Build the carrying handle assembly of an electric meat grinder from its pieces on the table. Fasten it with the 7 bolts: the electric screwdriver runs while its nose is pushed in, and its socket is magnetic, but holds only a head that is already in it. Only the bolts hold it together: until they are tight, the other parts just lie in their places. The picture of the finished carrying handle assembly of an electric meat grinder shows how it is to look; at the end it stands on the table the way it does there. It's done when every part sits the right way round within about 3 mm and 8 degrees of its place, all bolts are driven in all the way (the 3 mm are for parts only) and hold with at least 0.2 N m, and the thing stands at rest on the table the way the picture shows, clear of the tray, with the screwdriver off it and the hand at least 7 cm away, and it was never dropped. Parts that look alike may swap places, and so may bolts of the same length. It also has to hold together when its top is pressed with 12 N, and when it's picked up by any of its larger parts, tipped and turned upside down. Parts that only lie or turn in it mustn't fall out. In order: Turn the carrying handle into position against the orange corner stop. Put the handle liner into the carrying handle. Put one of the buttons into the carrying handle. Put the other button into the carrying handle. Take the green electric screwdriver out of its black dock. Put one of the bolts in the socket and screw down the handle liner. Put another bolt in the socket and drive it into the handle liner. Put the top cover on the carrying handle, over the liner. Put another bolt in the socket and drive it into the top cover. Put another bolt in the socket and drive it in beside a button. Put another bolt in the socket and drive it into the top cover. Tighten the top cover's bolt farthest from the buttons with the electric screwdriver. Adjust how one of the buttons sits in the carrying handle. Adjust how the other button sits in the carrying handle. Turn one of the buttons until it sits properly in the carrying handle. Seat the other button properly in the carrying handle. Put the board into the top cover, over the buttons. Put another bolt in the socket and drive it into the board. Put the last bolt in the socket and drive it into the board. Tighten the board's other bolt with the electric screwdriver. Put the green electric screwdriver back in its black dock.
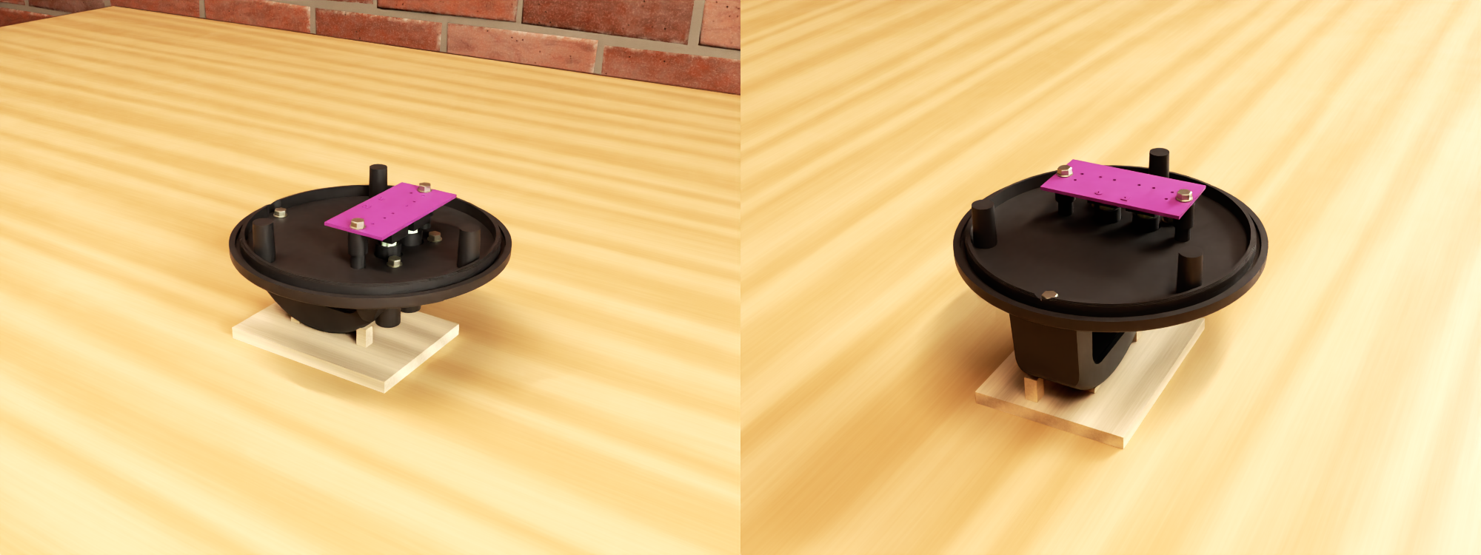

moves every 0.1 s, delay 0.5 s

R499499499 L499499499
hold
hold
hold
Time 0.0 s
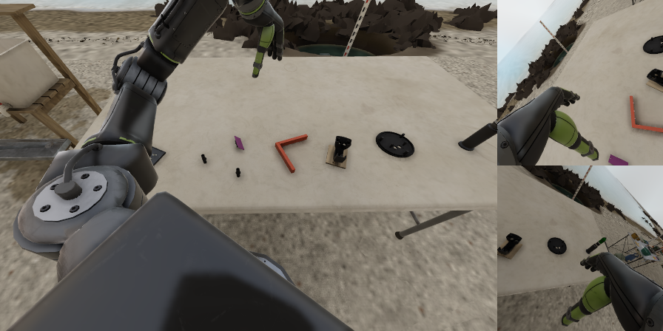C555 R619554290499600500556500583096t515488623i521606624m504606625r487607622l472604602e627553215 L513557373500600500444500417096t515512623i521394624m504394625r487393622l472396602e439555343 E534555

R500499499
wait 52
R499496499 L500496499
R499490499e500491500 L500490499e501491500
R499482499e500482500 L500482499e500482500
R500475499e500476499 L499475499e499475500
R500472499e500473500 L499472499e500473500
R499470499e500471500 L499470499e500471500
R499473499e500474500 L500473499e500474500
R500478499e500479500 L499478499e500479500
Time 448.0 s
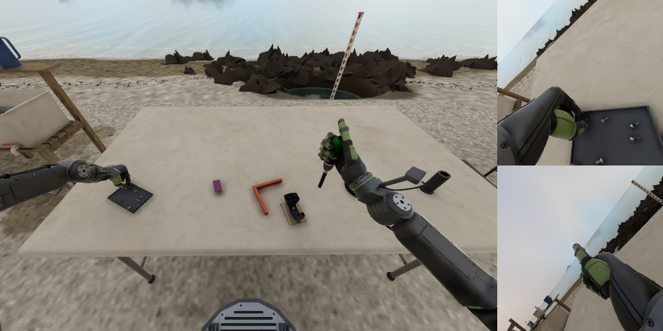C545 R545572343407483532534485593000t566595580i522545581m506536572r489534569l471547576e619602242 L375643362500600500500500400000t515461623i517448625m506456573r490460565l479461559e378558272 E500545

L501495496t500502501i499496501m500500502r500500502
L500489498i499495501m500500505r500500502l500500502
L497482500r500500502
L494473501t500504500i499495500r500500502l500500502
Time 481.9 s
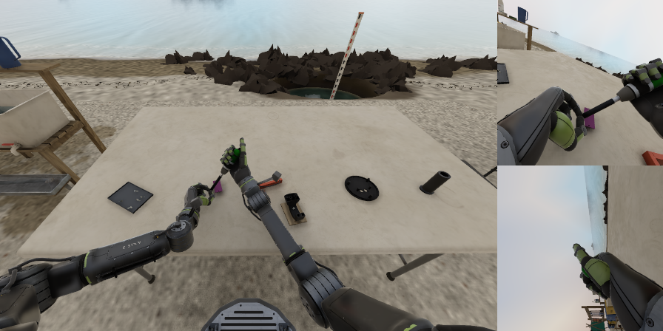C545 R479596367431429517498525597000t566595580i522545581m506536572r489534569l471547576e545625268 L465638351556552565569514429000t518459606i519446607m507455563r490457556l478458551e393603264 E500545

R499497499
hold
R501498497
hold
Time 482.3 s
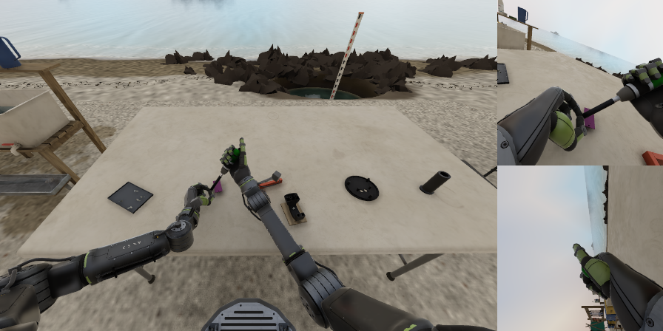C545 R479596367431429517498525597000t566594580i522545581m506536572r489534569l471547576e545625268 L465638351556552565569514429000t518459606i519446607m507455563r490457556l478458551e393603264 E500545

R500498498
R498499499
R497500498e500500501
R498501497
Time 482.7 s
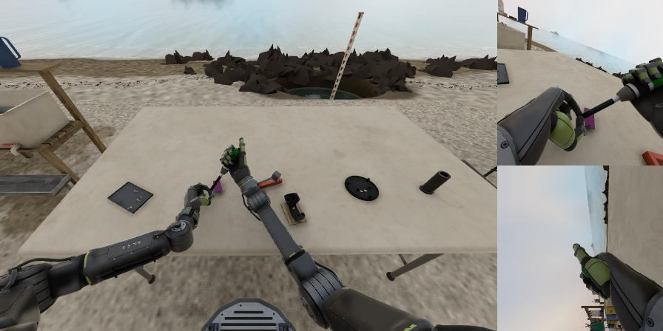C545 R478596367431429517498525597000t566594580i522545581m506536572r489534569l471547576e545625267 L465638351556552565569514429000t518459606i519446607m507455563r490457556l478458551e393603264 E500545

R498501497
R498501496
R498502496
R498502496
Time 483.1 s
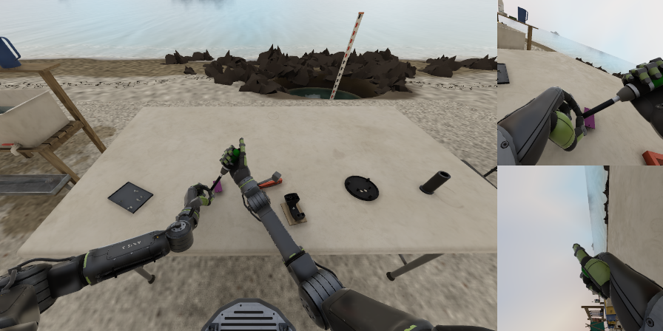C545 R478596366431430517498525597000t566594580i522545581m506536572r489534569l471547576e545625268 L465638351555552565569514429000t518459605i519446607m507455563r490457556l478458551e393603264 E500545

R498502497
R498502497
R498502497
hold
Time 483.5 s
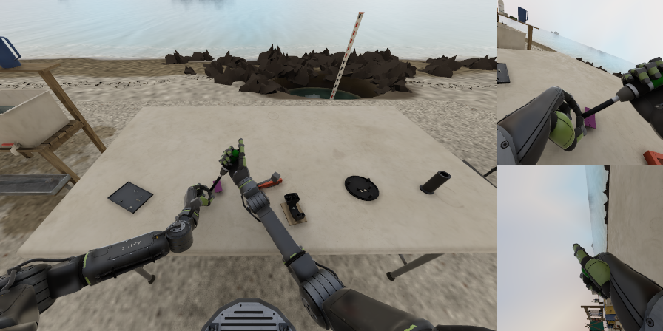C545 R477596366431430516498524597000t567594580i522545581m506536572r489534569l471547576e545625267 L465638351555552565569514429000t518459605i519446607m507455563r490457556l478458551e393603263 E500545

hold
R500501498
R501501500
R503500501
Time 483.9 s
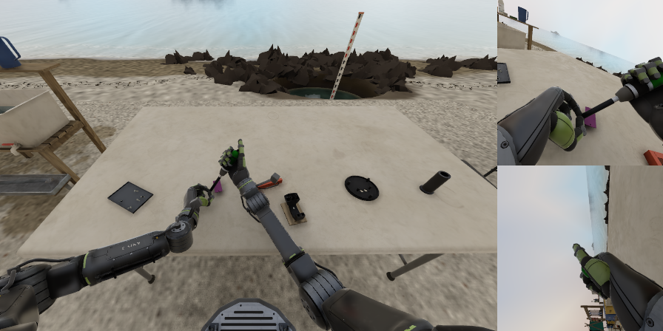C545 R477597365431430516498524597000t567594580i522545581m506536572r489534569l471547576e545625267 L465639351555552565569514429000t517459605i519446607m507455563r490457556l478458551e393603263 E500545

R503499502
R503498502 L503497501
R503498501
R503497500 L502497500
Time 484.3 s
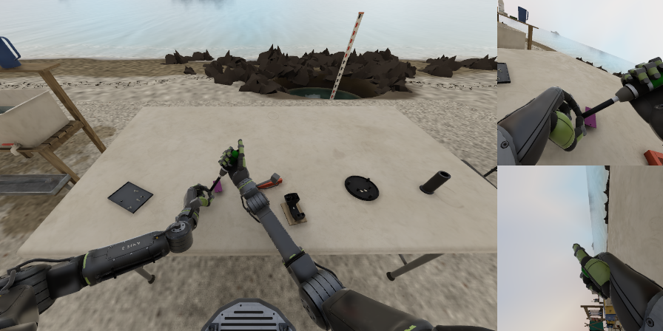C545 R477597366431430516498524597000t567594580i522545581m506536572r489534569l471547576e545625267 L465639351555552565569514429000t517459605i519446607m507455563r490457556l478458551e393603263 E500545

R503497500
R503497499
R502497499
Lt502495497
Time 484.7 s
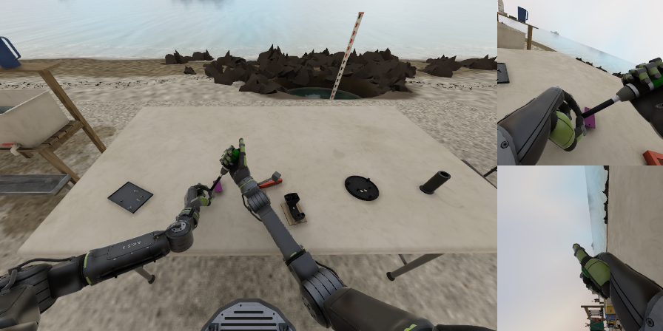C545 R478596367431430517498525597000t567594580i522545581m506536572r489534569l471547576e545625268 L465638351556552565569514429000t518459605i519446607m507455563r490457556l478458551e393603264 E500545

hold
hold
hold
hold
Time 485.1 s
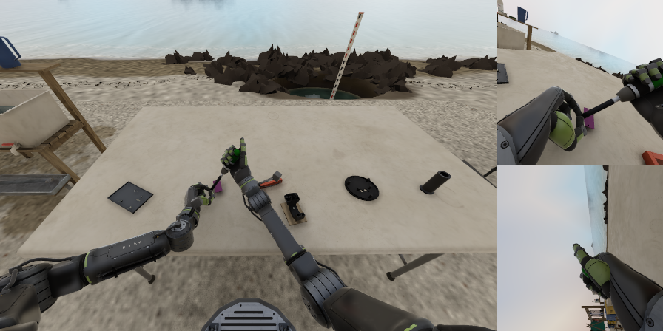C545 R479596367432429517498525597000t567594580i522545581m506536572r489534569l471547576e546625268 L466638351556552565569515429000t518459605i519446607m507455563r490457556l478458551e393603264 E500545

R501497500
hold
R502497499
hold
R501497499
hold
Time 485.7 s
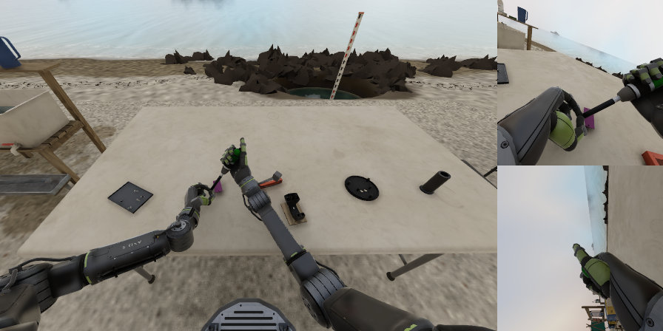C545 R479596367432429517498525597000t566594580i522545581m506536572r489534569l471547576e545625268 L466638351556552565569515429000t519459605i519446607m507455563r490457556l478458551e393603264 E500545

hold
hold
hold
hold
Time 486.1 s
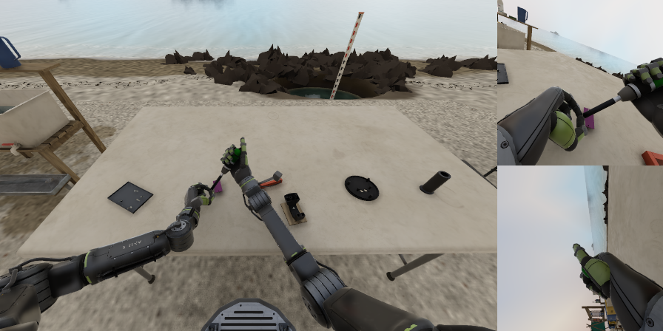C545 R479596367432429517498525597000t566594580i522545581m506536572r489534569l471547576e546625268 L466638351556552565569515429000t519459606i519446607m507455563r490457556l478458551e393603264 E500545

hold
hold
Lt500495498
hold
